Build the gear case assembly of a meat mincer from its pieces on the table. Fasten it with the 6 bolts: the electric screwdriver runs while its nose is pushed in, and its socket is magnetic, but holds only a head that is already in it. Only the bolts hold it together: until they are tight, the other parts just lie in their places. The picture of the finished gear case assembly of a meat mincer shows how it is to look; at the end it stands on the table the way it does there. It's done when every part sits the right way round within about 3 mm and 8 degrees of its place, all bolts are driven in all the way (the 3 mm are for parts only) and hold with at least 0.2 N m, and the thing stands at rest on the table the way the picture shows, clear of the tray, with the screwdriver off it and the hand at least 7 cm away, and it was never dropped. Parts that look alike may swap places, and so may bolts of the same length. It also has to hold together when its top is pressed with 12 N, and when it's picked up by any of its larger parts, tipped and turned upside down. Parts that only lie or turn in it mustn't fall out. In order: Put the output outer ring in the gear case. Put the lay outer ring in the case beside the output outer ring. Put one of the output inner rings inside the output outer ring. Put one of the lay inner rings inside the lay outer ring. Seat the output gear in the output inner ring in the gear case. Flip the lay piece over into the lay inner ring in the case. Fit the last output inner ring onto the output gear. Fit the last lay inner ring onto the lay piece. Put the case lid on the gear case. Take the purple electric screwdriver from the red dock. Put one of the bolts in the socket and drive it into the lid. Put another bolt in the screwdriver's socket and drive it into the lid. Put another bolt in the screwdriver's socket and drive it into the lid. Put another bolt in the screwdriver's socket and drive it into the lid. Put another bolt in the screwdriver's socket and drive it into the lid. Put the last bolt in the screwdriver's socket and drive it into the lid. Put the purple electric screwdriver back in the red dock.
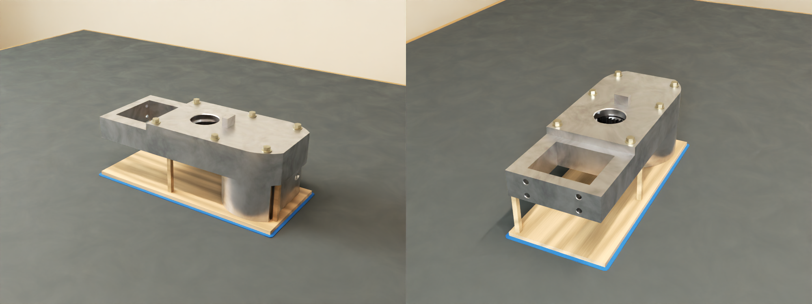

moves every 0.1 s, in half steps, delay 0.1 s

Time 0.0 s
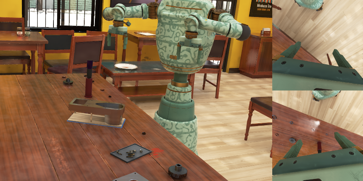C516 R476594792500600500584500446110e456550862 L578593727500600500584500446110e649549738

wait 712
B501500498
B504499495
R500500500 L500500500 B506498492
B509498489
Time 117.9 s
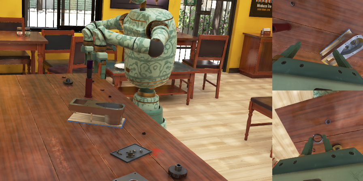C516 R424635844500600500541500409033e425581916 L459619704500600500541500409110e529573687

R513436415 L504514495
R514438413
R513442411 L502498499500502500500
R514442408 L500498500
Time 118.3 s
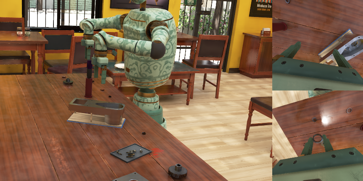C516 R427621826500600500541500409033e414574896 L460624702500600500541500409110e530574687

R514446408e482462400
R515448406
R514450404
R515452401e507464400
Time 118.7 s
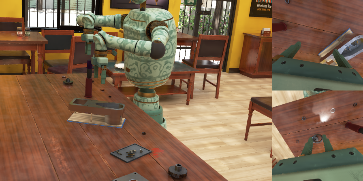C516 R430610806500600501541500409033e410565874 L460624702500600500540500408110e530574687

R515458398 Le503506501
R515466398
R514474395
R515482394e536492403
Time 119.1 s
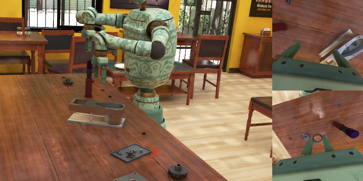C516 R433601785501600501541501409033e413557853 L460624702500600500540500408110e530575687

R515490401
R512498414
R509502436
R505502459
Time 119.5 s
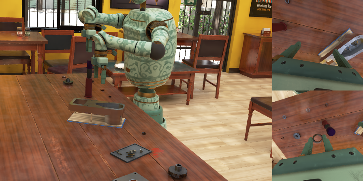C516 R436598764501600501541501409033e422555833 L460624702500600500540500408110e530575687

R501502481
hold
hold
hold
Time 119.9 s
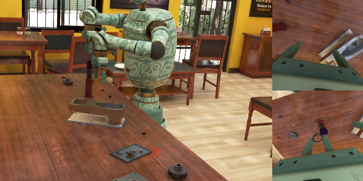C516 R437599758500600500541500409033e425555829 L460624702500600500540500408110e530575687

hold
hold
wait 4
B500504500
B500510500
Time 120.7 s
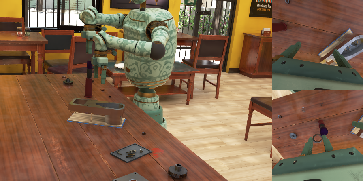C516 R437599758500600500541500409033e425556829 L460624702500600500540500408110e530575687

B500516500
B500522500
B500527500
B500533500
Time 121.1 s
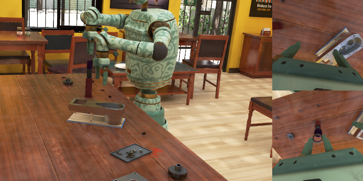C516 R440599751500600500541500409033e427556823 L463624695500600500540500408110e533575681

B500538500
B501543500
B501547500
B500551500
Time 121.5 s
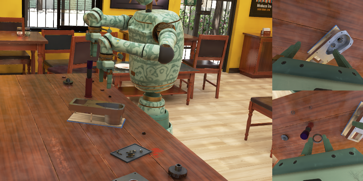C516 R447599736500600500541500409033e433556809 L470623680500600500540500408110e539575667

B500554500
B500556500
B500557499
B500558499
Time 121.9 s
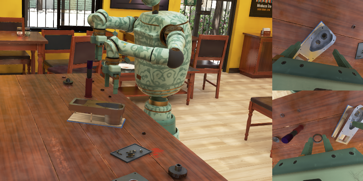C516 R456599715500600500541500409033e443556789 L479624659500600500540500408110e548575647

B501557500
B501557500
B500557500
B500555500
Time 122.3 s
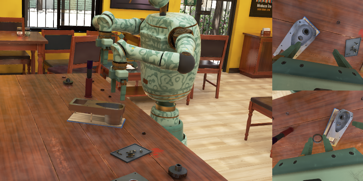C516 R465599693500600500541500409033e452556767 L488624637500600500540500408110e558575625

B500552500
B500549500
B500545500
B501541500
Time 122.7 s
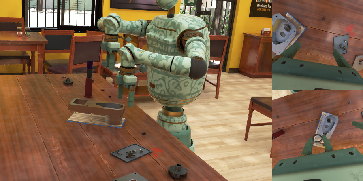C516 R474599673500600500541500409033e461556746 L497624617500600500540500408110e567575605

B501536500
B500530500
B500525500
B500519500
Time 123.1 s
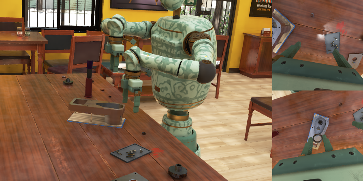C516 R480599660500600500541500409033e468556732 L503624604500600500540500408110e573575590

B500513500
B500507500
hold
hold
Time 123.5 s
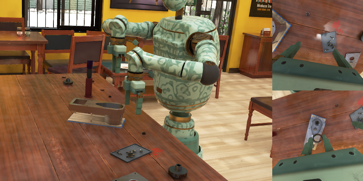C516 R482599656500600500541500409033e470556727 L505624600500600500540500408110e575575585

hold
hold
hold
hold
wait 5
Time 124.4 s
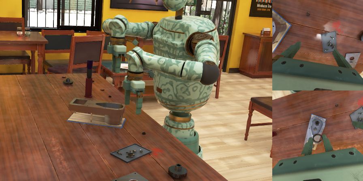C516 R482599656500600500541500409033e470556727 L505624600500600500540500408110e575575585

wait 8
R501504502
R500512500
R500528500
R503548501
R503568501
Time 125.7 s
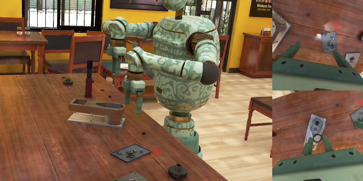C516 R482602656500600500541500409033e470558727 L505624600500600500540500408110e575575585

R502584499
R500594500e504572503
R501598502
R503590501
